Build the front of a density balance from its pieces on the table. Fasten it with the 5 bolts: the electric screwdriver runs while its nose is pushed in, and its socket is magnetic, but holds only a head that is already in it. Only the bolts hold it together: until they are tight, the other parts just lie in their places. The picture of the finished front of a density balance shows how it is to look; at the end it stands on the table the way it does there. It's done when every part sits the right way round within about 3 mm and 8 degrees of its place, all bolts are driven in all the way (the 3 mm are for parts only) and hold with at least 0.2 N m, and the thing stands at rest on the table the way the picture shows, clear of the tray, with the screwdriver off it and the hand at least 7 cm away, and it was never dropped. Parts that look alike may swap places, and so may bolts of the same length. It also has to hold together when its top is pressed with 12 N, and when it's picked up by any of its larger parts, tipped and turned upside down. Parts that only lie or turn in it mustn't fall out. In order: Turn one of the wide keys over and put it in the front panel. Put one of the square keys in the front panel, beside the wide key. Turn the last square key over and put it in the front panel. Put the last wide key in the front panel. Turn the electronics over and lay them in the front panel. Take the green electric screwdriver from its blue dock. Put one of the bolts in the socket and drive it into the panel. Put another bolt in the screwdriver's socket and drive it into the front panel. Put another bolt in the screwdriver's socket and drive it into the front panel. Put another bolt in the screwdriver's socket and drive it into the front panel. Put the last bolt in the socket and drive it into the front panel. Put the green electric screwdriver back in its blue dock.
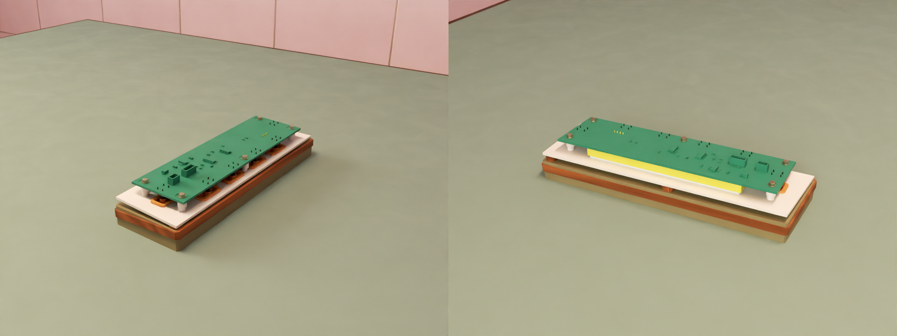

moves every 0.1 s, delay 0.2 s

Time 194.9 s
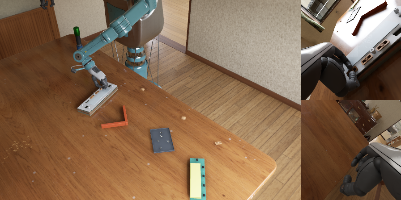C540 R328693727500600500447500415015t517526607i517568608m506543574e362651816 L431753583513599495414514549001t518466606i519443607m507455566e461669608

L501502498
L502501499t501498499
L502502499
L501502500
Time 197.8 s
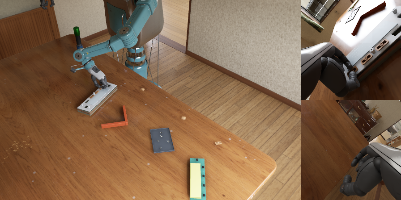C540 R328693727500600500447500415015t517526607i517568608m506543574e362651816 L430753583513599495414514550002t518466606i519443607m507455566e469684608

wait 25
L503500498
L503499498
L502498499
L501497499501499500500
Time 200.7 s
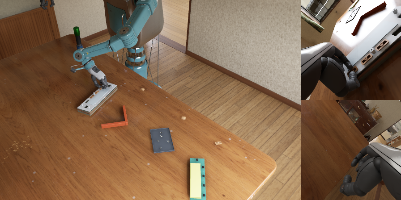C540 R328693727500600500447500415015t517526607i517568608m506543574e362651816 L431753583513599495414514550002t518466606i518443608m507455566e469684608

L500497500
Lt501496498i501503499
hold
L499500500
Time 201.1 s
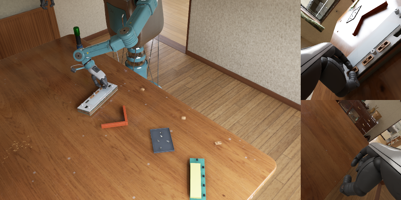C540 R328693726500600500447500415015t517526607i517568608m506543574e362651816 L431752583513599496414514549002t518466606i518442608m507455566e470684608

Li500503499
hold
hold
hold
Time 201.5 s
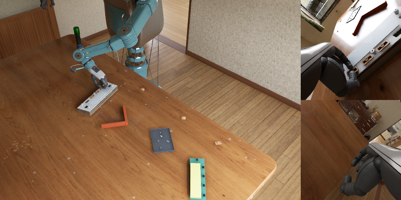C540 R328693727500600500447500415015t517526607i517568608m506543574e362651816 L431752583513599496414514549002t518466606i519442609m507455566e469684608

hold
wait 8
Li501504498
hold
hold
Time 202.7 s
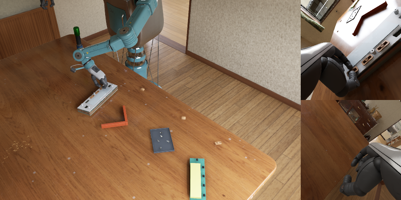C540 R328693727500600500447500415015t517526607i517568608m506543574e362651816 L431752583513599496414514549002t518465606i518442609m507455566e469684608

hold
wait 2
Lt500497499
hold
hold
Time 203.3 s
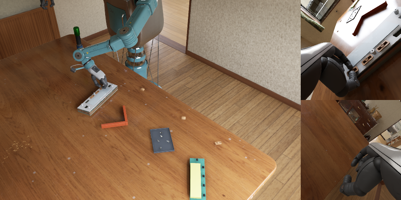C540 R328693727500600500447500415015t517526607i517568608m506543574e362651816 L431752583513599496414514549002t518466606i519443609m507455566e469684608

hold
hold
hold
hold
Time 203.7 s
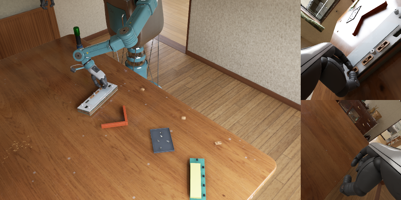C540 R328693727500600500447500415015t517526607i517568608m506543574e362651816 L431752583513599496414514549002t518466606i519443608m507455566e469684608

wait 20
Lt501497499
hold
hold
hold
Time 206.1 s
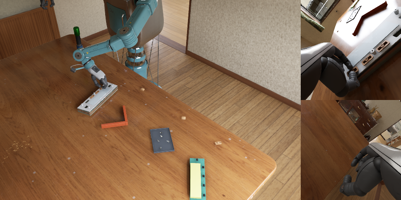C540 R328693727500600500447500415015t517526607i517568608m506543574e362651816 L431752583513599496414513549002t518466606i519443608m507455566e469684608

Lt500496498
hold
hold
hold
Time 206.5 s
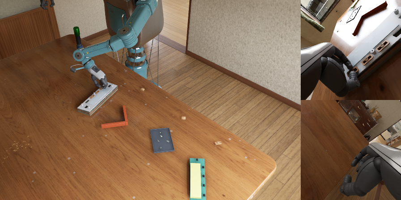C540 R328693727500600500447500415015t517526607i517568608m506543574e362651816 L431752583513599496414514549002t518466607i519443608m507455566e469684608

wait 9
L500500500498499501500
L501500500494498503500
L502500501492497505500
L503499501491496505500
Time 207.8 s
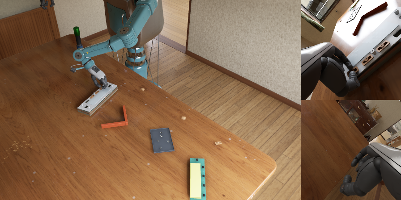C540 R328693727500600500447500415015t517526607i517568608m506543574e362651816 L431752583513599495414514549002t518466607i519443608m507455566e469684608

L502499500492497504500
hold
hold
Lt501496498
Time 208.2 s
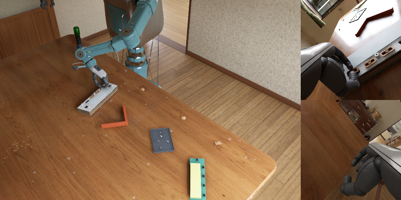C540 R328693727500600500447500415015t517526607i517568608m506543574e362651816 L431752583507598483411513543002t518466607i519443608m507455566e472685607

hold
hold
hold
hold
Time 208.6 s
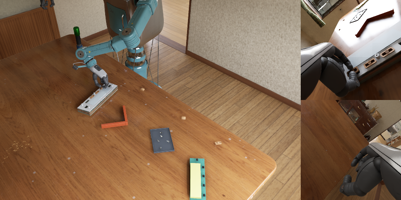C540 R328693727500600500447500415015t517526607i517568608m506543574e362651816 L431752583506598483411513543002t518466607i519443608m507455566e472685607

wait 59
L500501501
L501502501
L501502501
L501502500
hold
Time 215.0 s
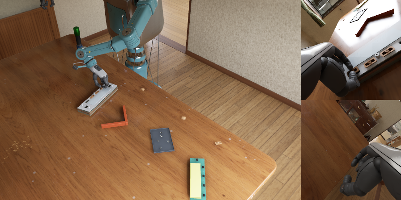C540 R328693727500600500447500415015t517526607i517568608m506543574e362651816 L431752583507598483411513543002t518466607i519443608m507455566e472685607

L500503500
hold
L500503500
L501503500
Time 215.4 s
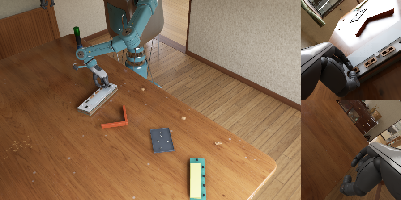C540 R328693727500600500447500415015t517526607i517568608m506543574e362651816 L431752583507598482411514543002t518466607i519443608m507455566e472685607

L502502499t501496498i500502499
hold
L502502500
L501502501
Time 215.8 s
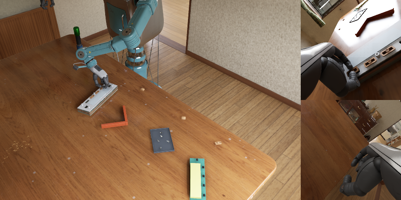C540 R328693727500600500447500415015t517526607i517568608m506543574e362651816 L431752583506598483411513543002t518466606i519443607m507455566e473685607

L500502502
L499502501
L498502501
L498502500
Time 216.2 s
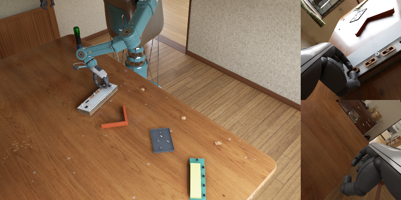C540 R328693727500600500447500415015t517526607i517568608m506543574e362651816 L432752583506598482411513543002t519466606i519443607m507455566e473685607

L499501499
L500501498
L501501498
L502501499
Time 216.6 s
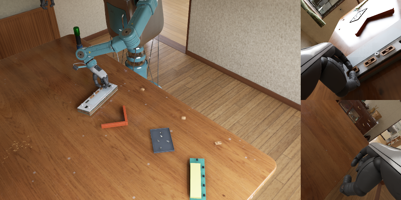C540 R328693727500600500447500415015t517526607i517568608m506543574e362651816 L431752583507598483411514543002t519466606i519443607m507455566e472685607

L503501500
L502502500
L500503501
Li500503500
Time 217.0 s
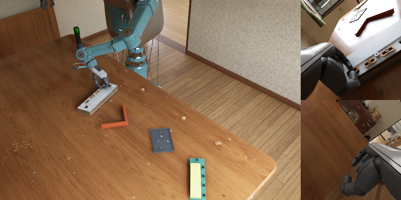C540 R328693727500600500447500415015t517526607i517568608m506543574e362651816 L432753583506598483411513543002t519466606i519443607m507455566e473685607

hold
Lt499496498
hold
hold
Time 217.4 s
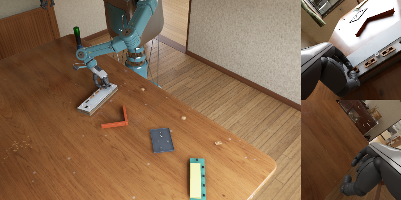C540 R328693727500600500447500415015t517526607i517568608m506543574e362651816 L432753583506598482411514543002t519466606i518443607m507455566e473685607

Le504517505
hold
hold
L500503501
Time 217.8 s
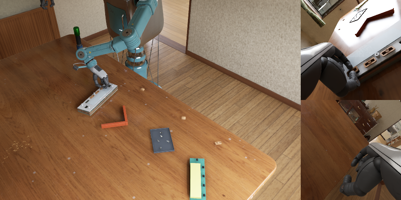C540 R328693727500600500447500415015t517526607i517568608m506543574e362651816 L431753583506598482411514543002t519466606i518443608m507455566e473688608

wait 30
Lt499496498
hold
hold
hold
hold
hold
hold
hold
hold
hold
hold
hold
hold
hold
hold
hold
hold
hold
hold
hold
hold
hold
hold
hold
hold
hold
L500502501
L500500500
L500499500
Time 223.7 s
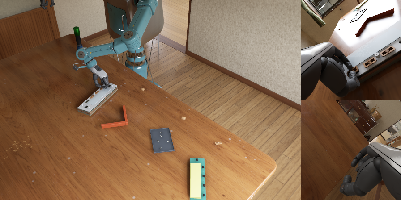C540 R328693727500600500447500415015t517526607i517568608m506543574e362651816 L431753583507598482410514542002t519466606i518443608m507455566e474689608

L499498501501500500500
L499498501501500499500t499496498
L498499500502500499500e496495500
hold
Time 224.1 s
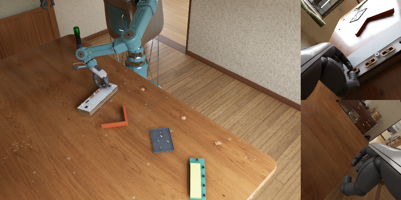C540 R328693727500600500447500415015t517526607i517568608m506543574e362651816 L431752583507598483411513543002t518466606i518443609m507455566e474689608

Li501504498
hold
hold
hold
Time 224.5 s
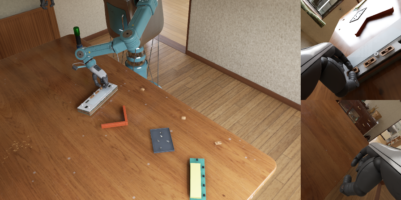C540 R328693727500600500447500415015t517526607i517568608m506543574e362651816 L431752583507599485411513543001t517466606i518443609m507455566e473688608

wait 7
Lt501497499
hold
hold
hold
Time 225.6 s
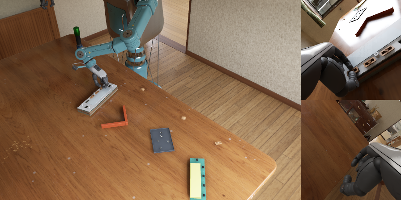C540 R328693727500600500447500415015t517526607i517568608m506543574e362651816 L431752583507599485411513543002t517466606i519443609m507455566e473688608

hold
hold
hold
hold
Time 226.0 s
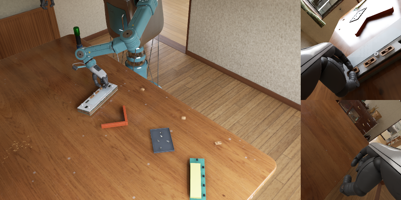C540 R328693727500600500447500415015t517526607i517568608m506543574e362651816 L431752583507599485411513543002t517466606i519443609m507455566e473688608

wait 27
Lt501497499
hold
Li500503498
Lt501496498
hold
hold
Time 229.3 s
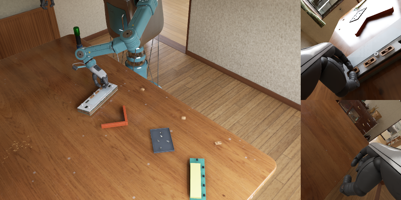C540 R328693727500600500447500415015t517526607i517568608m506543574e362651816 L431752583507599485411513543002t518466607i519443608m507455566e473688608

hold
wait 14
L500501500
hold
L501502500
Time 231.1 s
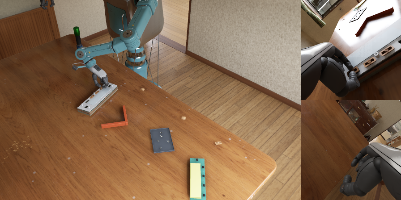C540 R328693727500600500447500415015t517526607i517568608m506543574e362651816 L431752583507599485411513543002t518466607i518443608m507455566e473688608

hold
L500502499
hold
L501502500
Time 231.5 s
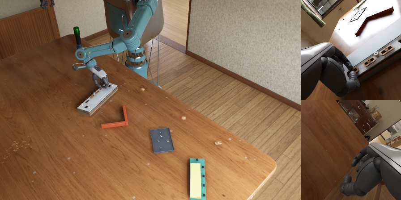C540 R328693727500600500447500415015t517526607i517568608m506543574e362651816 L431752583507599485411513543002t518466607i519444608m507455566e473688608

L501502500
L502502499
L502502499
L502502500i500502500
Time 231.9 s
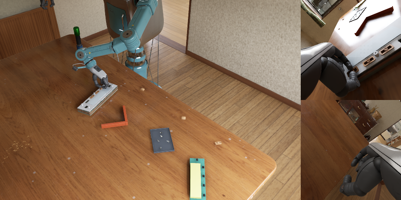C540 R328693727500600500447500415015t517526607i517568608m506543574e362651816 L431753583507599485411513543002t518466607i519444607m507455566e473688608

L501502501
L500502501
L499502501
L498502500
hold
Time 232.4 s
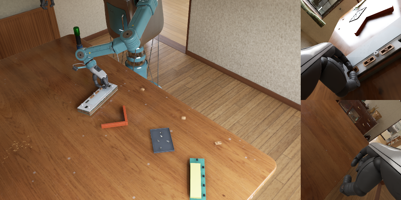C540 R328693727500600500447500415015t517526607i517568608m506543574e362651816 L431753583507599485411513543002t519466607i519444607m507455566e473689608

L499502499
L500501498
L501501498
L502501498
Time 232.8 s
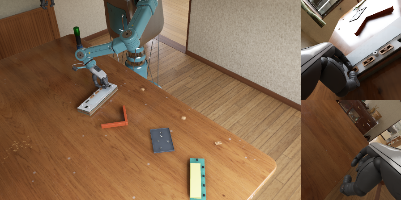C540 R328693727500600500447500415015t517526607i517568608m506543574e362651816 L431753583508599485411513543002t518466606i518443608m507455566e472689609

L503501499
hold
L501502500
hold
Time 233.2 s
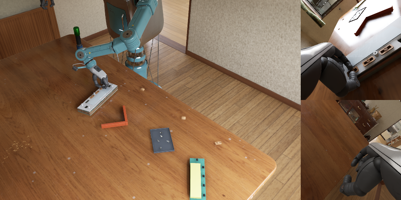C540 R328693727500600500447500415015t517526607i517568608m506543574e362651816 L431753583507599485411513543002t518466607i518444608m507455566e473689608

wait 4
Le501505501
hold
hold
hold
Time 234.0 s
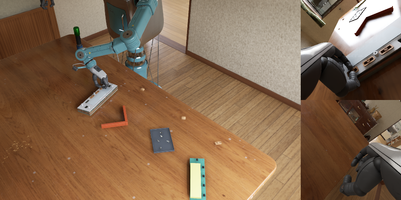C540 R328693727500600500447500415015t517526607i517568608m506543574e362651816 L431753583507599485411513543002t518466607i518443608m507455566e473689609

Lt500498499i500501500
Lt500499500i500501500
Lt500501500i500499500
Lt500502500i500498500
Lt500503500i500497500
Lt500504500i499496500
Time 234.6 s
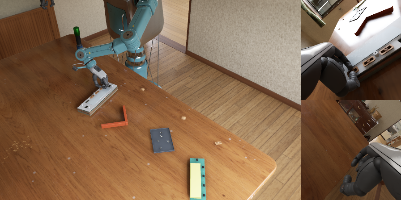C540 R328693727500600500447500415015t517526607i517568608m506543574e362651816 L431753583507599485411513543002t518467606i519443608m507455566e473690609

Lt499509502i498489500m500501503
Lt499510502i498487500m500501505
Lt498510502i498489500m500500506
L499502500t499507500i500497500m500500505
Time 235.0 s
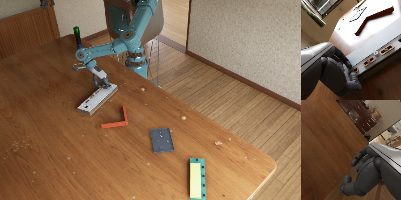C540 R328693727500600500447500415015t517526607i517568608m506543574e362651816 L431753583508599485411513543008t518470606i518439607m507456566e473690609

Lt499503500i500502500m500500504
Lt500496500i500503501
Lt500495500i500503501
hold
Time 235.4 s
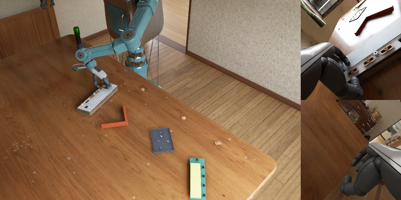C540 R328693727500600500447500415015t517526607i517568608m506543574e362651816 L431753583508599485411514543021t517479607i517431607m507456573e473690609

Li500502501
Lt500499500
Lt500501499i500501500
Lt500499499i500503499m500500498
Lt500498499m500500497
L500500501t501499500i500499500m500500501
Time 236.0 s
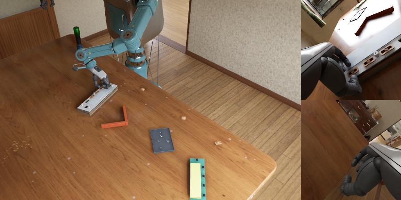C540 R328693727500600500447500415015t517526607i517568608m506543574e362651816 L431753583508599485411514543015t517475606i517433607m507456574e473690609

L500497500i500497501
L500494500e499492497
L500489500
L500484501502500500500e501483493
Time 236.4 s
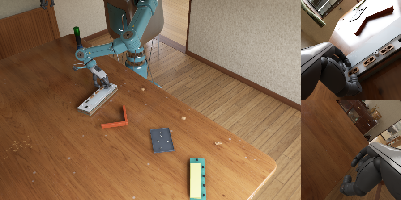C540 R328693727500600500447500415015t517526607i517568608m506543574e362651816 L431753583508599485411513543014t517474606i518433607m507457574e473690609

L501479502505500502500e506479490
L503475502508500504500
L504476503510500505500e514482491
L503480503509499504500
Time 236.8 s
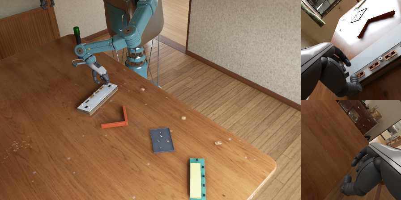C540 R328693727500600500447500415015t517526607i517568608m506543574e362651816 L431745584505599489411510544015t518474606i518432608m507456575e474683606

L501489502506499502500
L500497501
hold
hold
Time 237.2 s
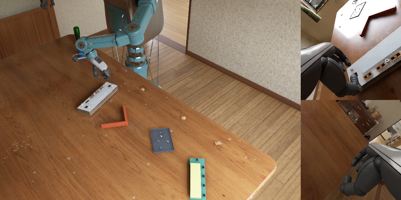C540 R328693727500600500447500415015t517526607i517568608m506543574e362651816 L432738586500600500410500543015t518474606i518432608m507456575e479677603

hold
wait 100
B499504502
B496513507
B492525512
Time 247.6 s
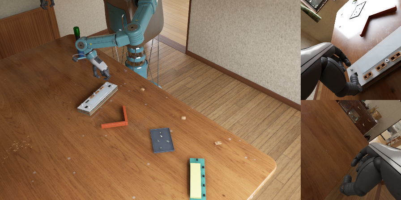C540 R328693727500600500447500415015t517526607i517568608m506543574e362651816 L432738586501600500410500543015t518474606i518432608m507456575e479677603

B489535517
B486544522
B484551526
B482556528
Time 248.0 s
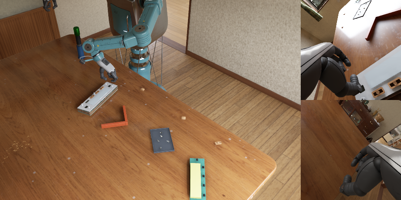C540 R337693717500600500450500414015t517526607i517568608m506543574e368651807 L446738579501600500408501540015t518474606i518432608m507456575e492677598

B481560530
B480561531
B480560531
B481558529
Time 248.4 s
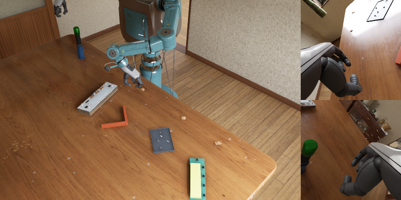C540 R362693693500600500457500410015t517526607i517568608m506543574e385651786 L482738566501600500405500532015t518474606i518432608m507456575e526677588

B483554527
B485547524
B488539520
B491529515
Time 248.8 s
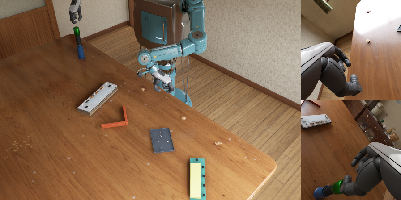C540 R387693673500600500465500406015t517526607i517568608m506543574e404651765 L517738556500600500403500524015t518474606i518432608m507456575e563677581

B494519510
B497509504
hold
hold
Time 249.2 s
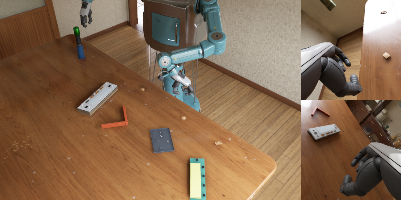C540 R406693660500600500470500404015t517526607i517568608m506543574e415651755 L543739550500600500402500519015t518474606i518432608m507456575e583677579

hold
hold
hold
hold
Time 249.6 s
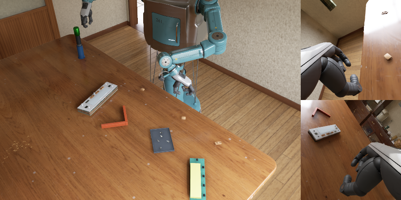C540 R406693660500600500470500404015t517526607i517568608m506543574e416651755 L543738550501600500402500519015t518474606i518432608m507456575e584678579

hold
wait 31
L495499504500505500500
L487498510500513500500e496491498
L479497515500521500500e492482496
